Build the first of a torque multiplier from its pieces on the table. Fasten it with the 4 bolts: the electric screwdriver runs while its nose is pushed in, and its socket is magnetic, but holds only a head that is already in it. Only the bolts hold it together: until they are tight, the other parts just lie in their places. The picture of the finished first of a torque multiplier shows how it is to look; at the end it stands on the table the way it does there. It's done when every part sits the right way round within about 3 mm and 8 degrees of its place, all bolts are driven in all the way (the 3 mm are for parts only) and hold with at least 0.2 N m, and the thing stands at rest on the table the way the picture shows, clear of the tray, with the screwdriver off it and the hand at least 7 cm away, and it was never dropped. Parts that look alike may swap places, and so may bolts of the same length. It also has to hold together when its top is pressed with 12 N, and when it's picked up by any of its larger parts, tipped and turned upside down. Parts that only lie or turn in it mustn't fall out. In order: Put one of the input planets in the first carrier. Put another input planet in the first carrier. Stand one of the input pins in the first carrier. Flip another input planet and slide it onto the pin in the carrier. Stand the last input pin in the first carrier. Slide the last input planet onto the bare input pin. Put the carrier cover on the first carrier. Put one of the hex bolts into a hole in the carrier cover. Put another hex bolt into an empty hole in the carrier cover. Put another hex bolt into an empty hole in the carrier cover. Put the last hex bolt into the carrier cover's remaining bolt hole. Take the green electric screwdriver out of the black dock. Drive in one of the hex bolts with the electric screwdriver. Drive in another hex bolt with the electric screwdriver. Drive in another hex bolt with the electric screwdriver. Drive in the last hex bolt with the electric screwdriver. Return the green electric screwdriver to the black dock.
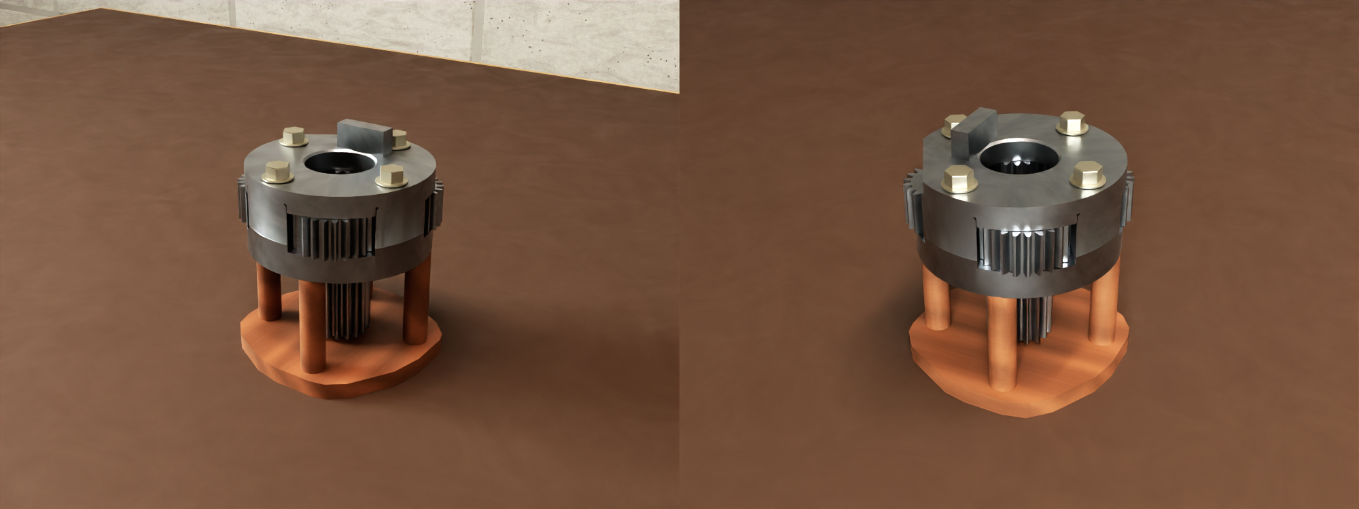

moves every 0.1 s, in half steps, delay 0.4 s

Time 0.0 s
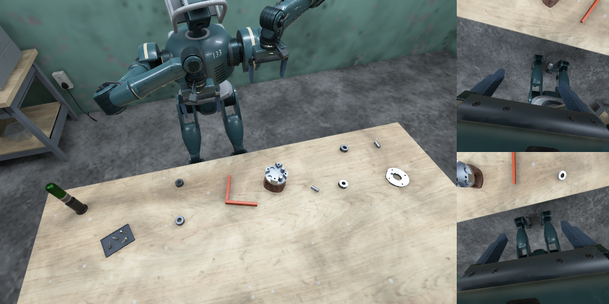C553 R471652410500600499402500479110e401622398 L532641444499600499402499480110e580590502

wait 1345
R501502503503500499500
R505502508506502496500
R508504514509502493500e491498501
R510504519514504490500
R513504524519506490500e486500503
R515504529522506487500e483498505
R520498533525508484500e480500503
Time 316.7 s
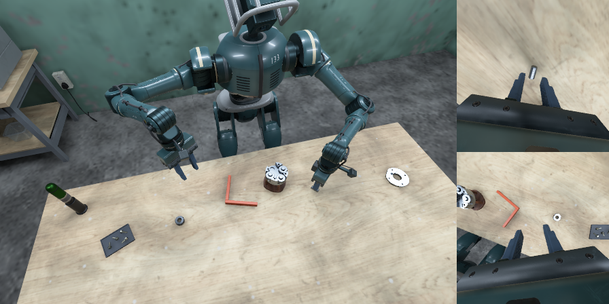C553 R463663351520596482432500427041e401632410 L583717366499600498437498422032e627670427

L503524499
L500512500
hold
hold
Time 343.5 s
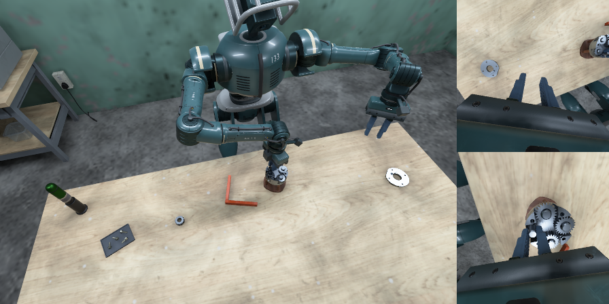C553 R539707383500600500542500409024e466636375 L622664387489597476408499539029e654638464

hold
hold
hold
hold
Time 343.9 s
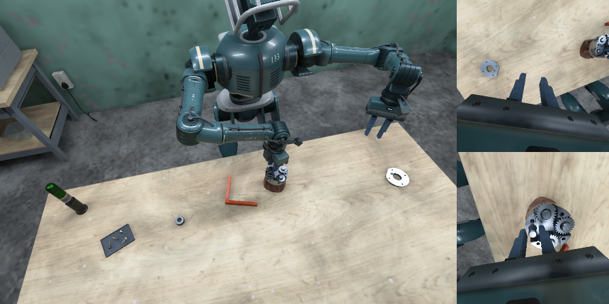C553 R539707383500600500542500409025e466636375 L622664387489597476408499539029e654637464

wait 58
R500496500
R500484500
R498468499
R495448496500502500500
R481440489500506500527e475462504
R450462473500512500500 Le500500500
R425490462500520500500
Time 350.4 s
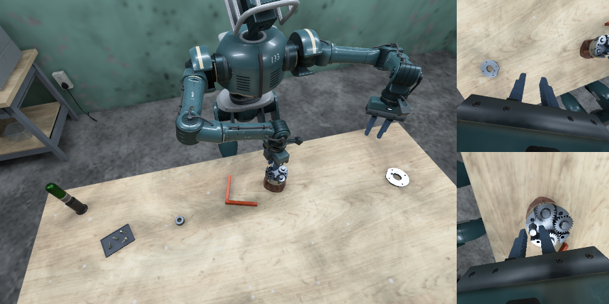C553 R539703383501600500542500409025e465634375 L622664387489597476408499539029e654637464

R412508455500524500500
R410516454502524501500
R413516453500522500500
R415516454500522500500
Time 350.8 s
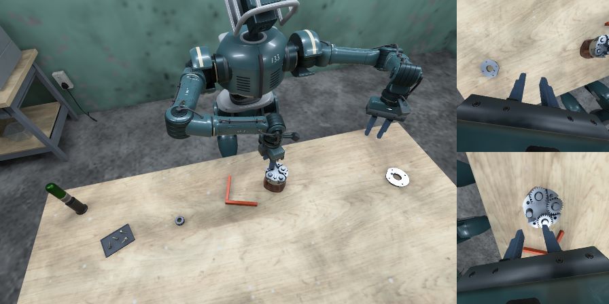C553 R529694377501600500533500406047e454628377 L622664387489596476408499539029e654637464

R416514456500524500500
R414514456499524502500
R412514455499524502500e443502532
R415516454500524500500 Le500500500
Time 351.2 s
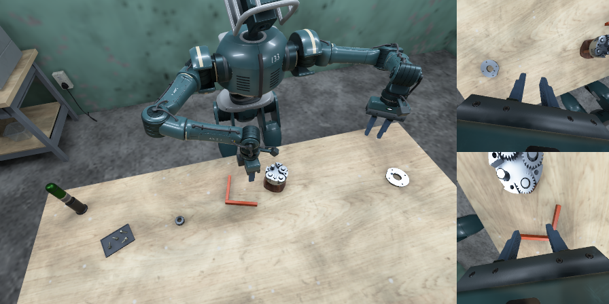C553 R509698367501600500516500401052e436631382 L622664387489596476408499539029e654637464

R415514454500524500500
R412514455500522500500
R411518457500522500500
R414516456499524502500
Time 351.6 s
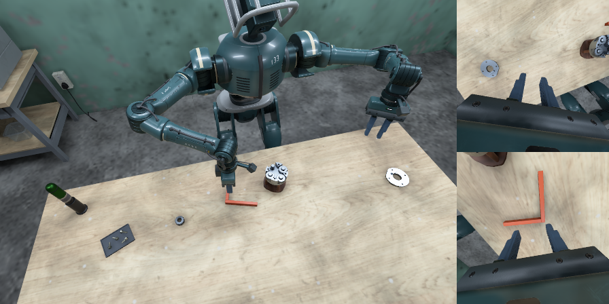C553 R490701357501600500497500400052e423632389 L622664387489597477408499539029e654638464

R414516456499524502500
R413514453500524500500
R412514455498524499500
R417516459497522501500
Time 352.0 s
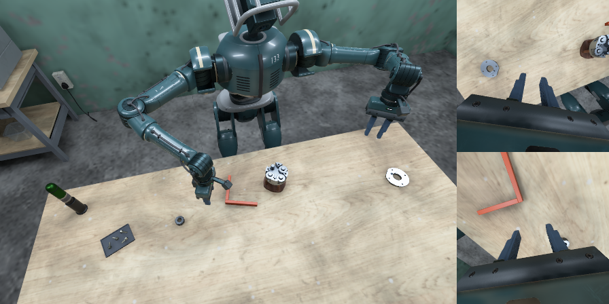C553 R470705347501600500479500402052e414634395 L622664387489597476408499539029e654637464

R428526463499520502500
R446534472500516500500
R471534485
R491526495
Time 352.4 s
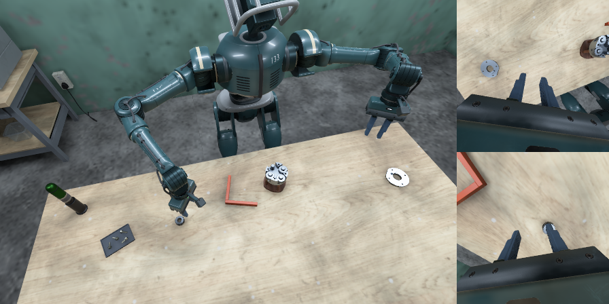C553 R450708337501600499462500408052e410637399 L622664387489596476408499539029e654637464

hold
R500502500
hold
hold
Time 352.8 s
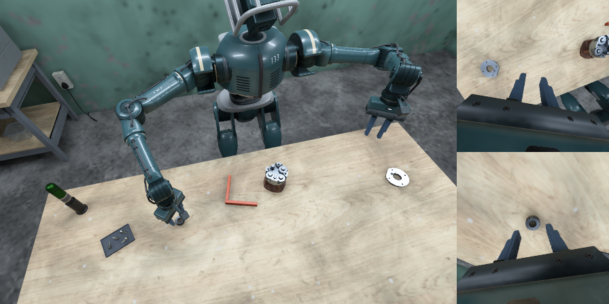C553 R443715333501600500455500410052e411640398 L622664387489596476408499539029e654637464

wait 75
R500506500
R502518501e507500494
R502530501 Le500500500
R500538500e507510492
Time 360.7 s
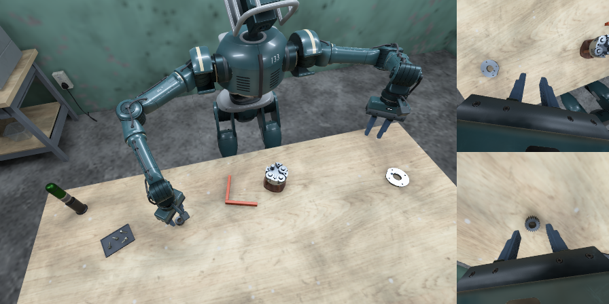C553 R443715333501600499456500410052e410640398 L622664387489597476408499539029e654637464

R497538501502500501500
R500526500
R499520502
R500508500
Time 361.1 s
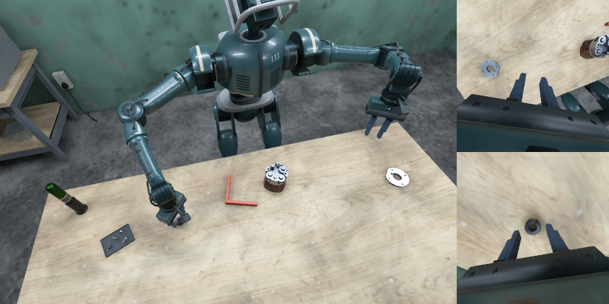C553 R443722334501600500456500410052e412642397 L622665387489597476408499539029e654638464

hold
hold
R499500502500500500460
R500500500500500500460
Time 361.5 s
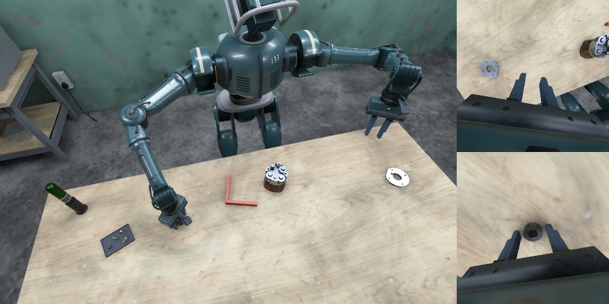C553 R443726333501600500456500410052e413643396 L622664387489596476408499539029e654638464

R498500499500500500460
R500500500500500500460
hold
hold
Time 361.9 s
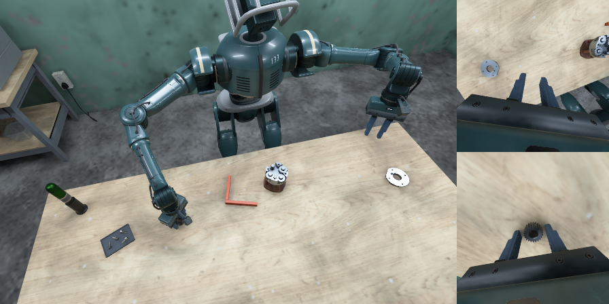C553 R443726334501600500456500410040e413643396 L622664387489597476408499539029e654638464

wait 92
R500494500 L504504499501504498540
R500482500 L511510500501510496540
R504460501 L522520497500520494540
R511436504500498500500 L536532496501530492540
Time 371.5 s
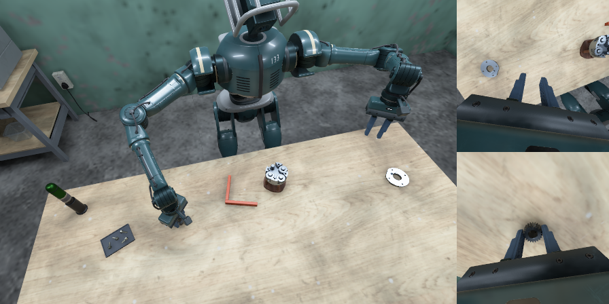C553 R443726334501600500456500410036e413643396 L622664387489597476408499539029e654638464

R531430514500492500500 L546542496502540488540
R556442527500486500500 L554548492503548486540
R575460538500480500500e504480495 L556552493505550487540
R584476544500478500500 L558554493504550489532
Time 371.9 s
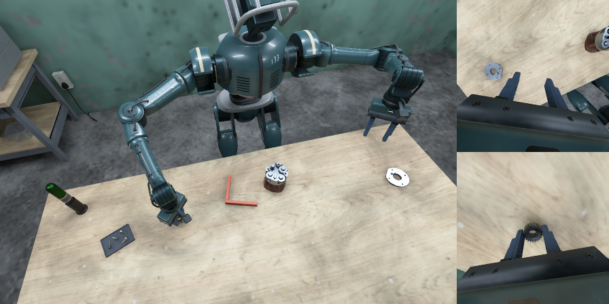C553 R444717334501600500456500410036e411640398 L627669387490597479415503553060e654639465

R586484544500476500500 L558552493504552489500
R586484544503476499500 L557552491504552489500
R587482542503476499500e529490474 L557552491504550489500
R587482542500476500500 L556552493503552491500
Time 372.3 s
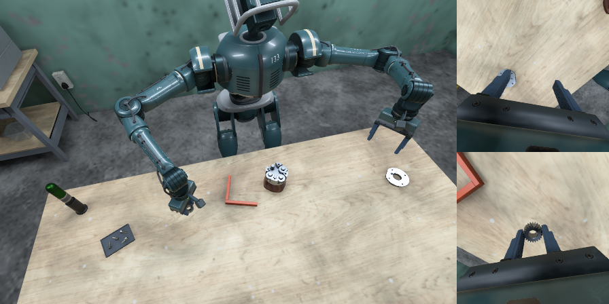C553 R459708342501600499469499405036e411636397 L640680385492599485441507580096e654641465

R588482545500478500500 L556552493505552491500
R585484546500478500500e543490471 L557552491505552491500
R586484544501476498500 L557550489505552491500e493518472
R585484546501476498500 L557550491507552494500
